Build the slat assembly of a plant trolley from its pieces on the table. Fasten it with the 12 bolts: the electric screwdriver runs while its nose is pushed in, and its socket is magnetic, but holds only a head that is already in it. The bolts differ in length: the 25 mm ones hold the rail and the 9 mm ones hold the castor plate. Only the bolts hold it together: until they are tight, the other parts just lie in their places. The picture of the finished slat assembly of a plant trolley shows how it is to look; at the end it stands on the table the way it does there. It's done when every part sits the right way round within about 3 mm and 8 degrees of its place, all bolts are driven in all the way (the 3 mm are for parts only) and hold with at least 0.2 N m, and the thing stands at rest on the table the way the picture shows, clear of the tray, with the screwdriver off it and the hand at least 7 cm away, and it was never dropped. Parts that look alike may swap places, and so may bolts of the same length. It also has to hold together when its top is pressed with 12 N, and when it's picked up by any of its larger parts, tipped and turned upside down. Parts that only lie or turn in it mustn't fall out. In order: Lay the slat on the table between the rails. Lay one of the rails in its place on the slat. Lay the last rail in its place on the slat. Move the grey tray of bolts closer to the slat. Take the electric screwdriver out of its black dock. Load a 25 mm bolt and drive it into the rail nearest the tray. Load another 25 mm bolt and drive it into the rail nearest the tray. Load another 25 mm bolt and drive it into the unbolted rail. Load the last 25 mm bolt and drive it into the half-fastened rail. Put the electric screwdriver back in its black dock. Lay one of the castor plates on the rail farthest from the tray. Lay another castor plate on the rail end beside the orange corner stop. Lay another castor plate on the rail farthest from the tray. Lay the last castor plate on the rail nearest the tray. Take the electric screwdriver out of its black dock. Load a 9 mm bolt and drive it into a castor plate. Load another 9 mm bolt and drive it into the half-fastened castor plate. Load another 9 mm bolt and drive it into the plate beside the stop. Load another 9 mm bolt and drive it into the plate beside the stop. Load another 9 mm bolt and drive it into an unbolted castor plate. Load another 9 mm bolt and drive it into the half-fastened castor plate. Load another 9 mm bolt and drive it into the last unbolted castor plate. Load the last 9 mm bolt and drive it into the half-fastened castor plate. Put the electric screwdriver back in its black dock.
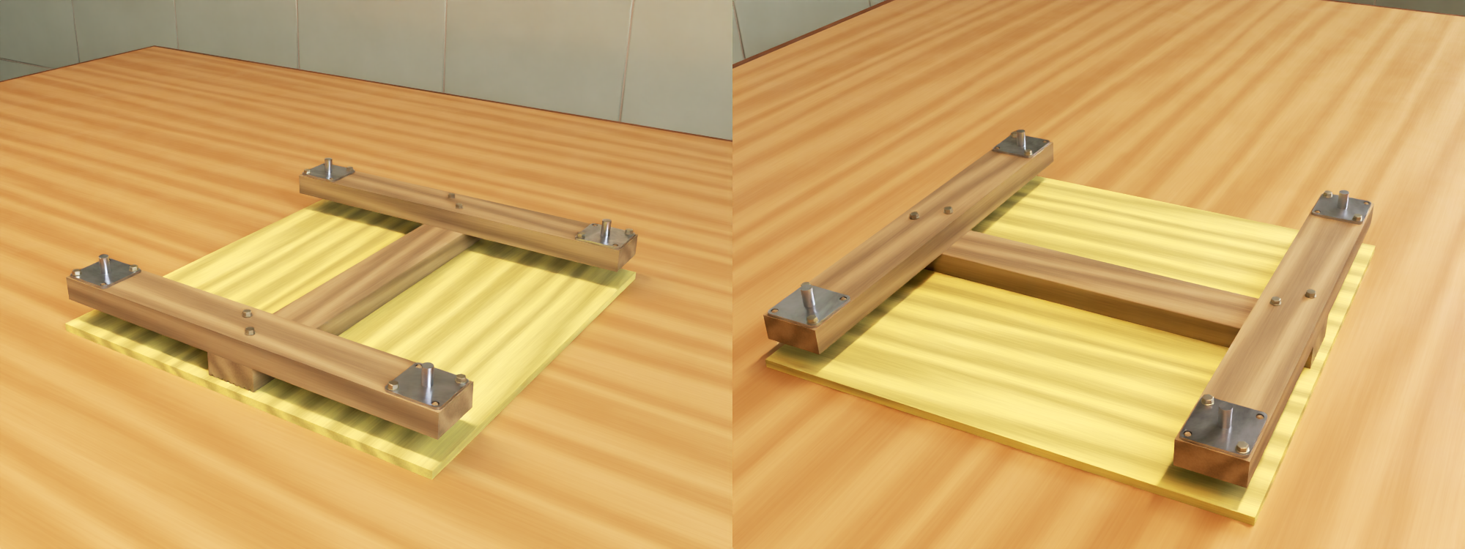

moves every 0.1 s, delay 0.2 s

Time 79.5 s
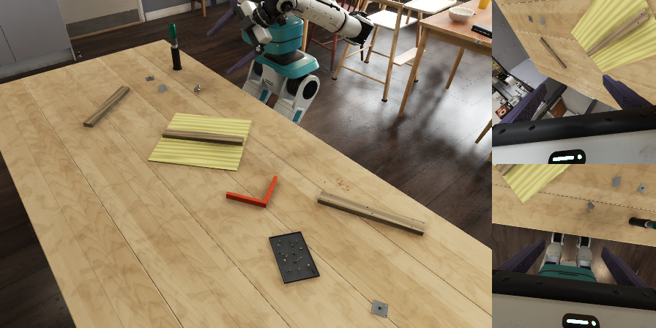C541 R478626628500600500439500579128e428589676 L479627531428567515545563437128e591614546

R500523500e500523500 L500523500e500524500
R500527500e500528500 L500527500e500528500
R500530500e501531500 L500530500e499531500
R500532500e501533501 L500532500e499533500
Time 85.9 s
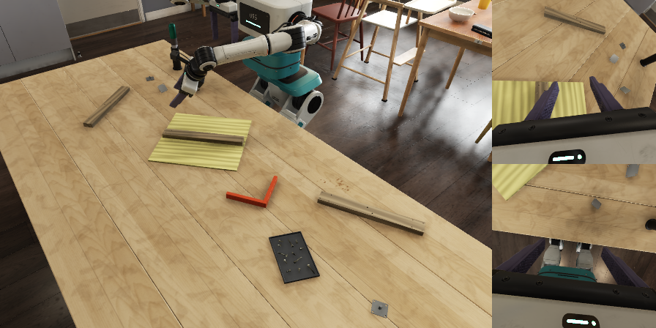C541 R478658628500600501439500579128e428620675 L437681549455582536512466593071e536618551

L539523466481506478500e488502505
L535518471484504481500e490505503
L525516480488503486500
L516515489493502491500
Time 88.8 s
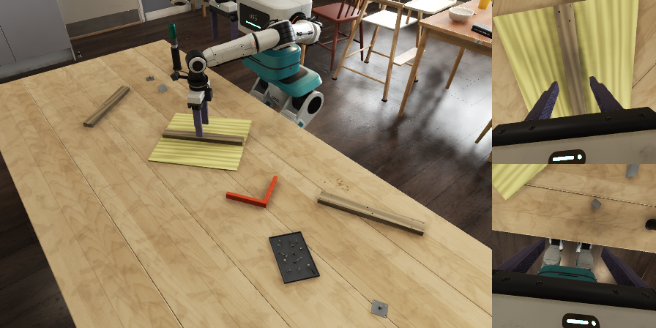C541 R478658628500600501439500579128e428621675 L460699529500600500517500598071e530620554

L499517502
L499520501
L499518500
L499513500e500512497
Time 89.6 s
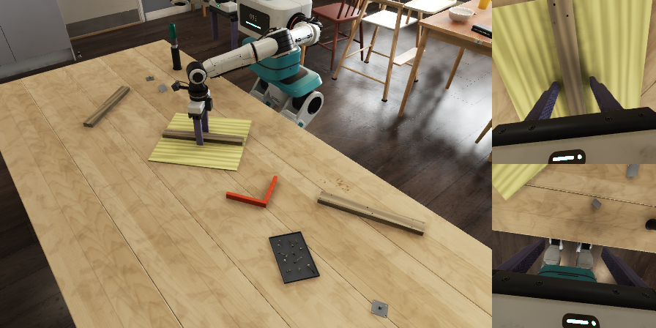C541 R478658628500600501439500579128e428621675 L459710530500600500517500598071e529627553

L500500500500500500460
L500500500500500500460
L500500500500500500460
L500500500500500500460
L500500501500500500462
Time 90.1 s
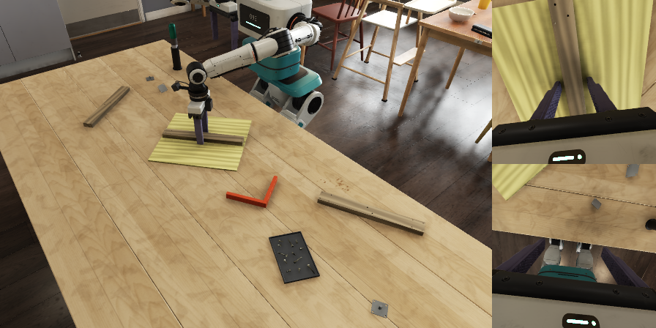C541 R478658628500600501439500579128e428621675 L459710530500600500517500598048e529627553

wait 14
L501498500
L503495500500501500500
L506490501500503500500
L510486503500506500500
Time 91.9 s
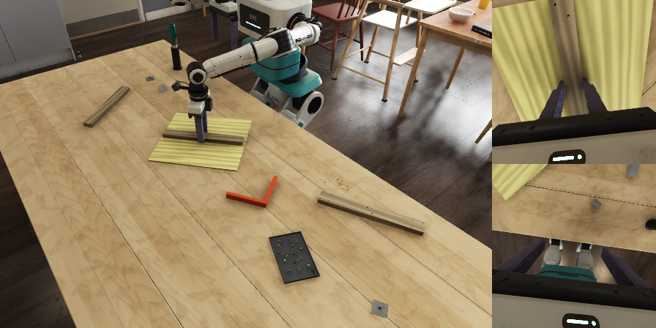C541 R478658628500600501439500579128e428621675 L459710530500600500518500598039e529626553

L518484506500509500500
L527486508500512500500
L533490511500514500500
L536494512501515500500
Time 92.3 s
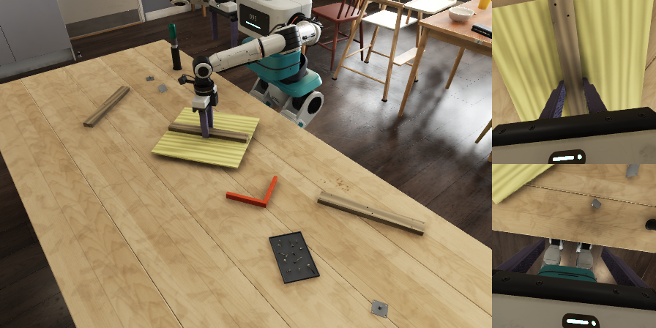C541 R478658628500600501439500579128e428621675 L467704532500600500532500595039e540621549

L538496511501515499500
L539498511501515499500
L538499512501515499500
L536501513500515499500e537509496
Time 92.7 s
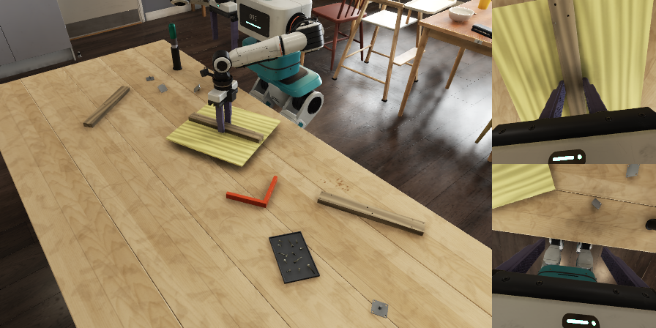C541 R478658628500600501439500579128e428621675 L484703537499600500554500584039e558620546

L534502512500514499500
L532504509501513499500
L527506508501512500500
L522508507500510500500
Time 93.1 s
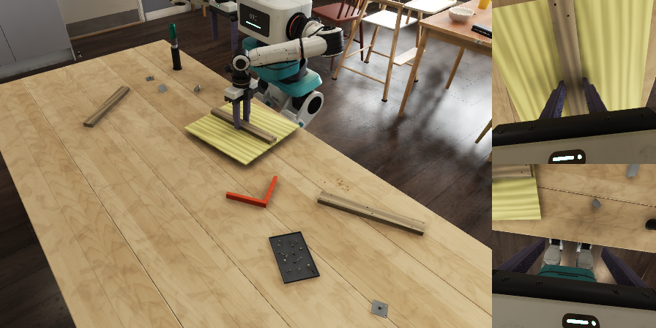C541 R478658628500600501439500579128e428621675 L498704542500600500569500572039e570623545

L514509504500506499500
L507509502501503499500
L503508501
L501505500500501500500
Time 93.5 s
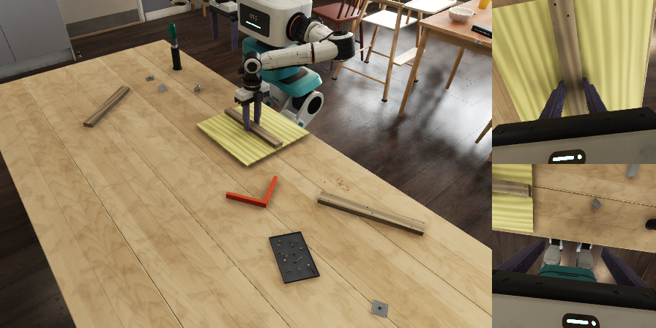C541 R478658628500600501439500579128e428621675 L506709544500600500579500562039e580627545

hold
L500502499
hold
hold
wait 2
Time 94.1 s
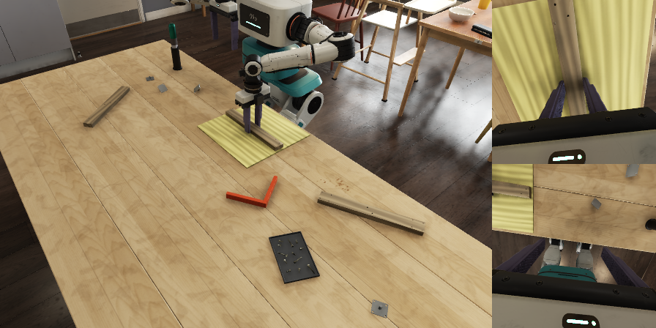C541 R478658628500600500439500579128e428621675 L506710544500600500579500562039e580628545

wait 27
L500503499500500500531
hold
hold
hold
hold
hold
L500500501
L500491501
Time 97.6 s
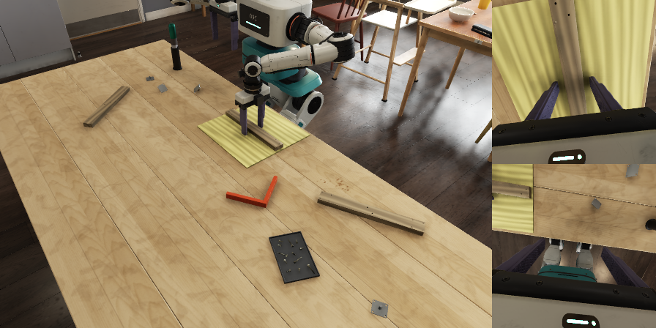C541 R478658628500600501439500579128e428621675 L506710544500600500579500562070e580628545

L500480500
L500475499
L500477499
L500486500
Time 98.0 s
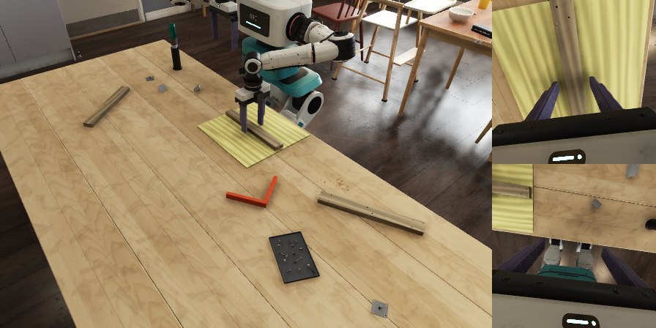C541 R478658628500600501439500579128e428621675 L506706544500600500579500562070e581627545

hold
hold
hold
hold
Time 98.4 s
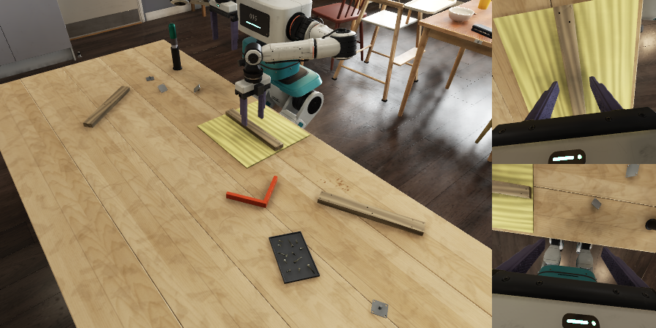C541 R478658628500600501439500579128e428621675 L506699544500600500579500562070e582625546

R500500499 L501500499 B500500504
R502500497500499500500 L505500498 B500500513
R505500494500497500500 L512500497500498500500 B500500525
R508500492500496500500 L519500497500496500500 B500500537
R509500491500495500500 L522500497500495500500 B500500547
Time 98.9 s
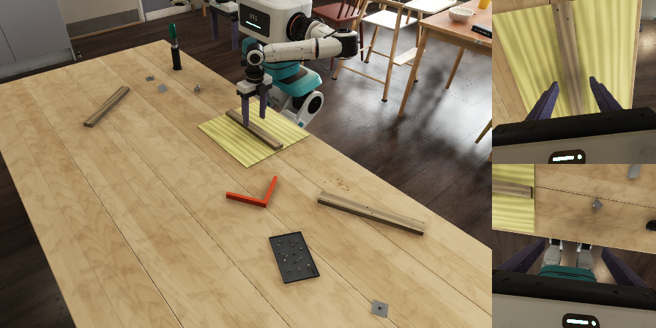C541 R479658626500600500437500578128e428621673 L509699543500600500578500563070e585626546

R509500492500495500500 L522500498500495500500 B500500556
R508500493500496500500 L521500499500495500500 B500500563
R508500494500497500500 L518500501500496500500 B500500569
R507500495500497500500 L514500502500497499500 B500500573
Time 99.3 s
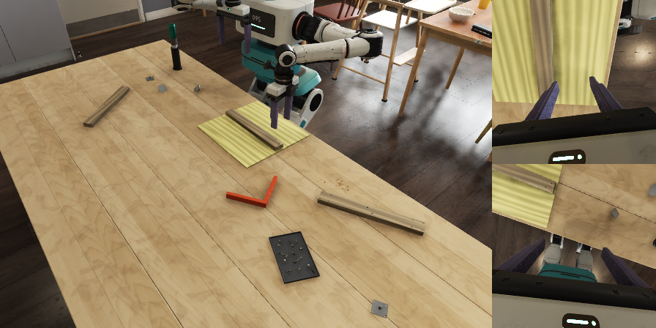C541 R493658614500600501420500560128e435620648 L542699540500600500560500580070e619631563

R506500497499497500500 L510500501500498499500 B500500575
R503500499 L507500501500499500500 B500500575
R501500500 B500500573
L499500500 B500500570
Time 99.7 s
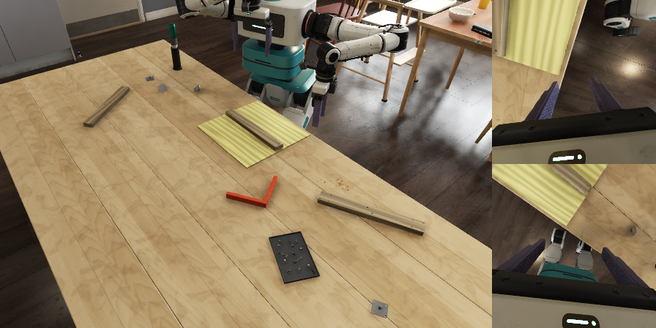C541 R511658603500600501407500536128e447620624 L578699546500600500536500593070e646634588

R498500500500501500500 L495500498500501499500 B500500564
R495500501500502500500 L492500497500502499500 B500500557
R492500502500503500500 L489500495500502500500 B500500548
R490500502500504500500 L486500492500503500500 B500500538
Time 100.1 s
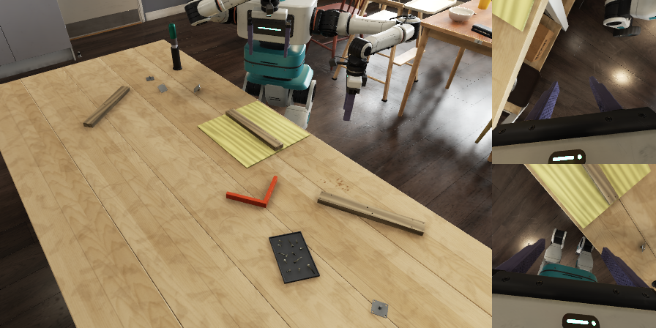C541 R525658600500600500402500519128e456620610 L601700555500600500519500598070e658633605

R489500501500504500500 L484500490500504500500e489486483 B500500527
R488500501500504500500 L482500489500505500500 B500500515
R487501501500505500500 L480500488500505500500
R488501501500505500500 L481500489500504500500
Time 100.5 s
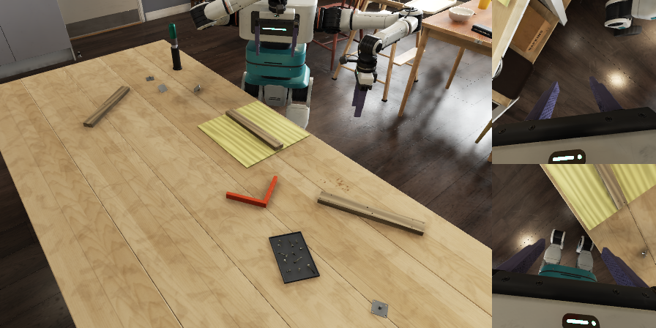C541 R530658599500600500401500512128e460619600 L609699560500600500512500599070e661628613

R491499501500503500500 L487500492500503500500
R496499501 L494500496500502500500
R499500501
hold
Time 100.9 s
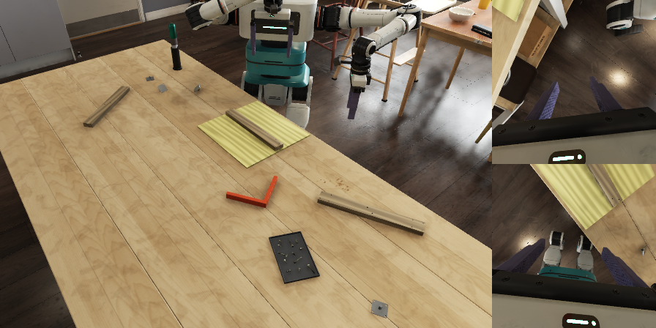C541 R525658599500600500402500517128e456620601 L603699556500600500517500599070e657626608

L500500500
hold
R499500500 L499500500
hold
R501500500 L500500500
R501500500 L501500500
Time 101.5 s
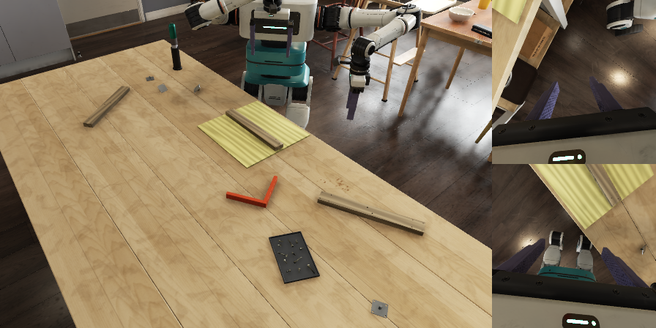C541 R525658600500600500402500517128e456620601 L602699556500600500518500598070e657625607

hold
hold
hold
R499500500500500500460
R496501500500502500460
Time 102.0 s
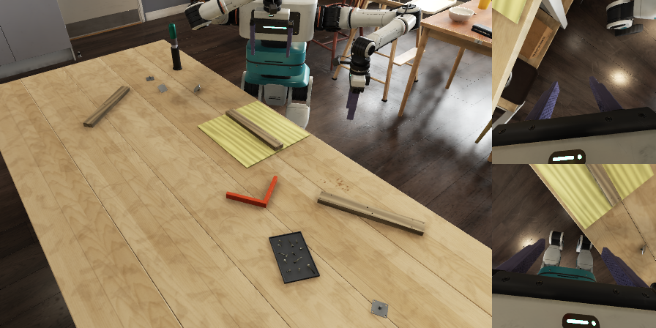C541 R525658600500600500402500517128e456620601 L602699556500600500518500598070e657625607

R491503499500505500460e488494505
R481505499500510500460e475487513
R471505499500516500470e464483520
R461507498500520500500e456481528
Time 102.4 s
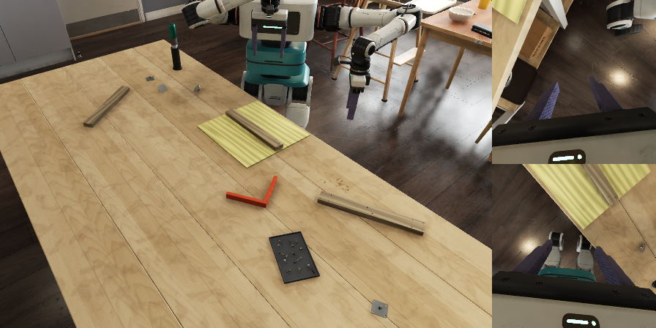C541 R520660599499600500403499526088e450617604 L602700556500600500518500598070e657625607

R455510497500524500500e453482535
R452511497500526500500
R451509497500526500500e459506531
R450509496500526500500
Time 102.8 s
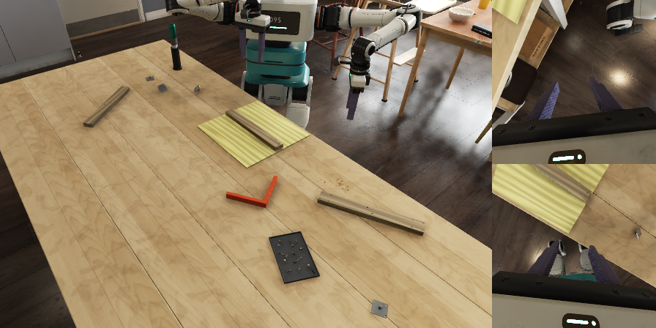C541 R501664598500600500418500558066e430612618 L602700556500600500518500598070e657625607

R449510496500527500500
R449510497501527500500
R449510498501526501500
R450512498500526501500e476513535
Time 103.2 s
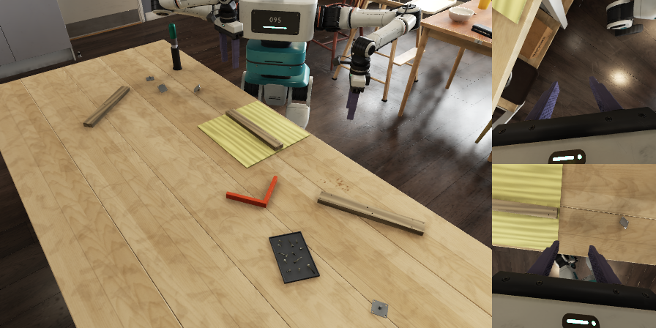C541 R479668597501600500449500586066e414618633 L602699556500600500518500598070e657625607

R451513498500526501500
R451512499500526501500
R450511500500526501500
R450510499500527501500
